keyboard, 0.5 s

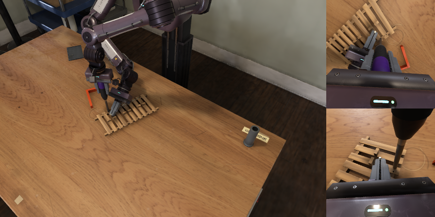R -247 934 797, -40 57 -72, -87 1 49, 2. L -274 795 816, 0 100 -1, -99 0 12, 31. Base. Camera 964, 1 75 66, 100 -1 0

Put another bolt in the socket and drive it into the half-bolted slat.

R> a1 r11 s1 x2 L> a1 r15 x31
